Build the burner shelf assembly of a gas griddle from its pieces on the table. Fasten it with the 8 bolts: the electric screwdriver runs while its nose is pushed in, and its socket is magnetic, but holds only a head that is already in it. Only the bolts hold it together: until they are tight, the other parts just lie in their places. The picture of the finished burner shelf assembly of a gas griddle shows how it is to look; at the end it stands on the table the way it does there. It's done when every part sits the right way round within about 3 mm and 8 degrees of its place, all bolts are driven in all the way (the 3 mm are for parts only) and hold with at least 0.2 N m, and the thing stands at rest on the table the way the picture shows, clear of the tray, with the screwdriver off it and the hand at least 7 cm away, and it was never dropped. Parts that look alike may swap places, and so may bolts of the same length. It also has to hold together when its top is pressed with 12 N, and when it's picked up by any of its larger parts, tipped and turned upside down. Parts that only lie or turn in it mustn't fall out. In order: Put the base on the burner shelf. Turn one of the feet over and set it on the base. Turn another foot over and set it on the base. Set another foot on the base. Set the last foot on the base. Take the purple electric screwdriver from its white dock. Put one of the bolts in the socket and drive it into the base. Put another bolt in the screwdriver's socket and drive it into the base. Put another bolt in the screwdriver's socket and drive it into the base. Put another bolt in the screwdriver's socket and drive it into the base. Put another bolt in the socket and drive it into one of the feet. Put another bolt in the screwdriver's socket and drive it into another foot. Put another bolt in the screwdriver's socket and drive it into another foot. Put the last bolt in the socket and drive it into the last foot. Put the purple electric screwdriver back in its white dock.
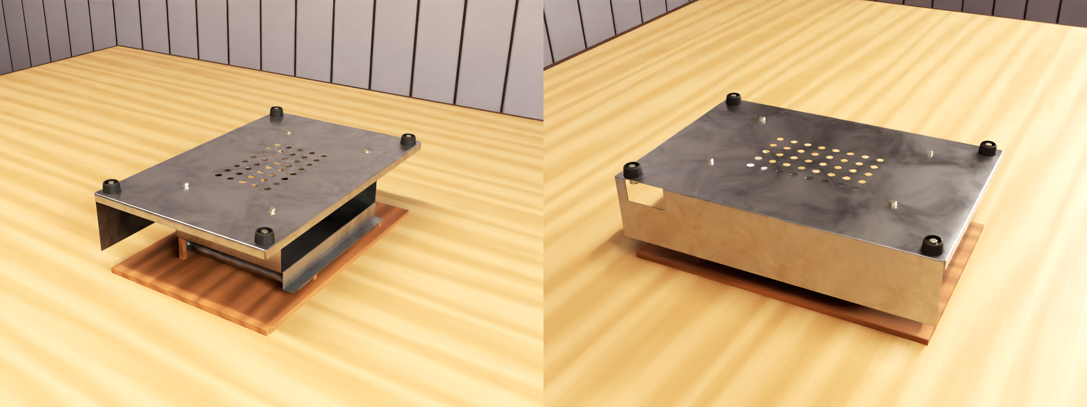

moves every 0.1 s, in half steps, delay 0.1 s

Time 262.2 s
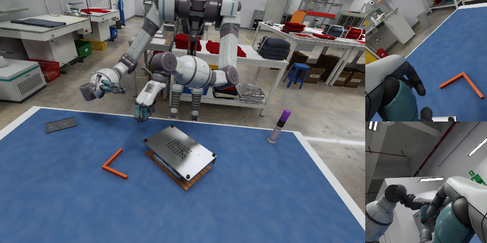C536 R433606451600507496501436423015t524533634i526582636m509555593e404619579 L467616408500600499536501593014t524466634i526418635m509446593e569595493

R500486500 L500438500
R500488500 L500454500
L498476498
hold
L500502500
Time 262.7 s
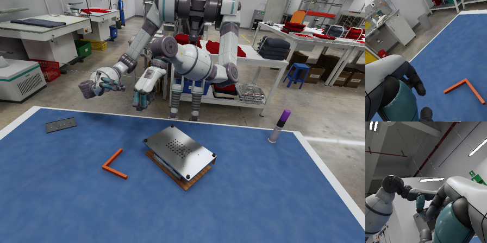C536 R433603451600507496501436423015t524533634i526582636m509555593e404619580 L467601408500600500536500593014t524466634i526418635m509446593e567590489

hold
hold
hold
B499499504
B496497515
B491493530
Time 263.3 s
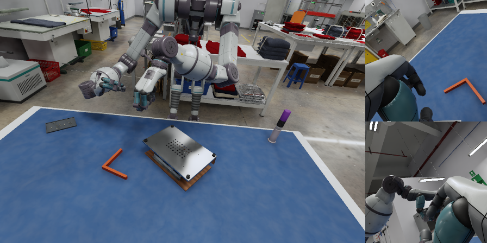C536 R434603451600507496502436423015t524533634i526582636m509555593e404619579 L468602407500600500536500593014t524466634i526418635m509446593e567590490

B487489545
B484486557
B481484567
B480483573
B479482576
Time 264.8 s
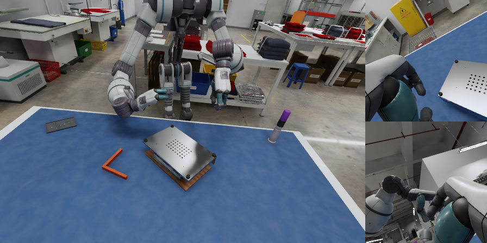C536 R493603443589507545539436434015t524533634i526582636m509555593e404619540 L543602422500600500486500599014t524466634i526418635m509446593e590590542

hold
R500500500
hold
L500500500
hold
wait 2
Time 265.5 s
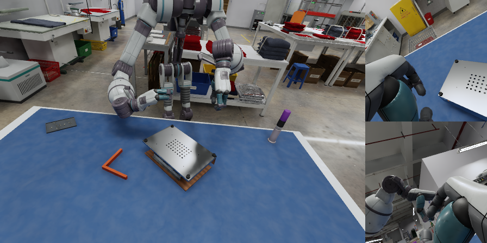C536 R493603443589507545539436434015t524533634i526582636m509555593e404619540 L543602422500600500486500599014t524466634i526418635m509446593e590590542

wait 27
Lt500501502i499497504m500500502
Lt500510511i499486514m499498518
Lt500527519i501468519m497476546
Lt501536516i502464513m497448555
Lt498533507i505473504m498437538
Lt497520500m500454514
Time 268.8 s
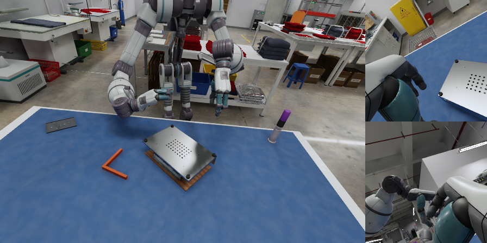C536 R493603443589507545539436434015t524533634i526582636m509555593e404619540 L543602422500600500486500599067t525492652i526385655m506423641e590590542

Lt497510498i502494498m500472501
Li501497499m500486500
Lm500493500
Lt500501500
hold
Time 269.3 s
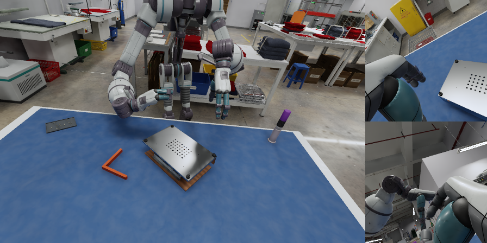C536 R493603443589507545539436434015t524533634i526582636m509555593e404619540 L543602422500600500486500599119t521513652i530370653m505370655e590590542

hold
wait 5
R500500500500500502500
R498498500497502508500
R496498497496504514500
R494496497495504520500
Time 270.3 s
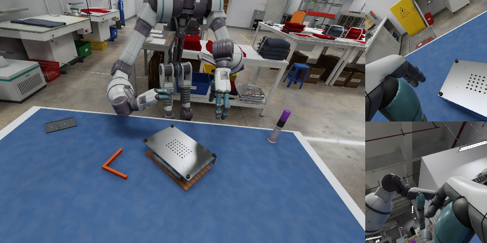C536 R493603443589509545540436434015t524533634i526582636m509555593e403618540 L543602422500600500486500599119t521514652i530370653m505370655e590590542

R494496497493506523500
R494494497492506525500
R494496497492506525500 L506502503499502496500t500497501i500503501m500503500
R495494495492506527500 L519504511494510487500i500505502m500501500
R495496495490506527500e447458492 L536506519489516476500t500495501i500506502m500501500
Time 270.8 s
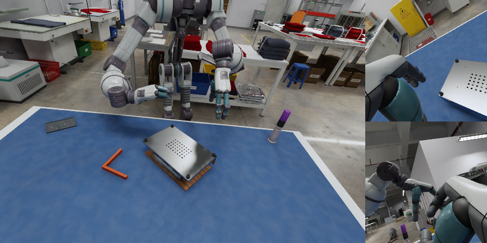C536 R491603442587532539550442436015t524533634i526582636m509555593e393612539 L544602422502600499487501599119t522512652i530372654m506371655e591590542

R494494497490506527500 L551510528485522467500t500495501i500506501m500502500
R494496497492506527500 L562510531483526461500t500496501i500505500m500503500
R495494495492506527500 L573510539482528455500t500496501i500504500m500503500
R493496493490506527500 L583508542483528453500t500496501i500503500m500503500
R493498493490506527500 L590510545484524455500m500503500e595488570
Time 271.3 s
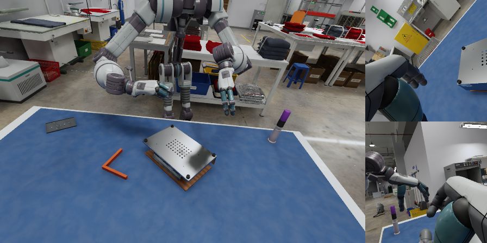C536 R489603440578555531560450437015t524533634i526582636m509555593e380600536 L561604430533592481512516598107t522505654i530381656m506374655e607591553

R493496495492506527500 L594506546486522456500
R495496495492504527500 L594504546488520456500t500498500i500501500
R495500495490504527500 L595508544488518456500m500501500
R495498493490504527500 L595510542489514454500i500501500m500501500
R493498493492504529500 L597508544489512454500t500499500i500501500m500502500e568476577
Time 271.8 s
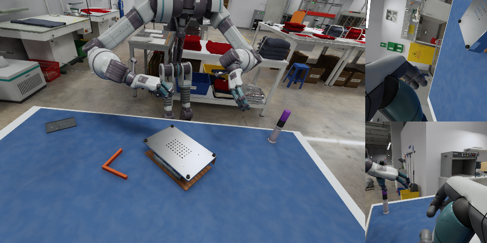C536 R487603438565573523568460438015t524533634i526582636m509555593e370587532 L584604440559572463535518592101t522502655i530383656m506377655e630588573

R493496493492504529500 L594506546490512454500
R493498495490504527500 L597504544490512456500i500501500
R495500495490504527500e479440475 L595510544492508458500t500499500m500501500
R495500493492504527500 L597512542492506460500e545478577
R495498491492504527500 L595518542491506462500i500501500
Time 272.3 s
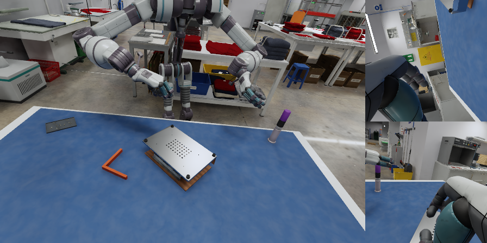C536 R485604436543589514574474438015t524533634i526582636m509555593e364571525 L612604452579536451551507586098t522500655i530385656m506379655e645583594

R495500493492502527500 L590534537493504467500m500501500
R495504493492502529500 L572566531496502475500e510508556
R493502491490504529500 L555588522496502483500t500499500
R492502489490504527500 L542596516498500488500
R491502491492502527500 L532598513497500490500e481534519
